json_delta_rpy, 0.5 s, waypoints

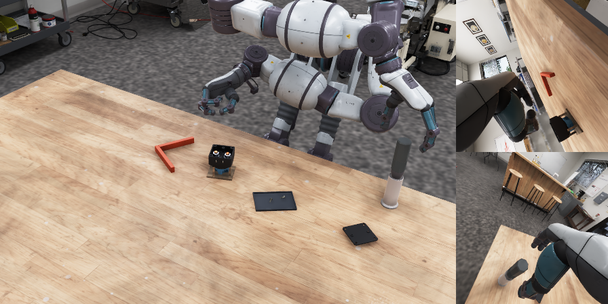R 557 479 1003, -1 0 -100, 29 96 0, 100, tips 22 -1 153, 30 117 155, 6 122 154. L 560 -85 878, 83 48 -28, -48 88 6, 1, tips 24 -42 134, 27 -74 135, 8 -54 93. Base. Camera 1772 676 1699, -71 -42 -56, -52 85 3

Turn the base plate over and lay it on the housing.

{"right": {"position": {"x": 78.7, "y": -23.6, "z": -68.2}, "rotation": {"roll": 0.0, "pitch": -0.1, "yaw": -10.3}, "grip": 0.69, "thumb": {"thumb_x": 0.1, "thumb_y": 12.0, "thumb_z": -0.1}, "index": {"index_x": -0.1, "index_y": -7.9, "index_z": -0.1}, "middle": {"middle_x": 0.0, "middle_y": -8.6, "middle_z": 0.0}}, "left": {"position": {"x": 0.2, "y": -0.1, "z": -0.2}, "thumb": {"thumb_x": 0.0, "thumb_y": 0.3, "thumb_z": 0.4}, "index": {"index_x": 0.0, "index_y": 0.1, "index_z": -0.1}, "middle": {"middle_x": -0.1, "middle_y": -0.1, "middle_z": 0.2}}, "base": {"forward": -0.2, "left": 0.0, "turn_left": 0.0}}
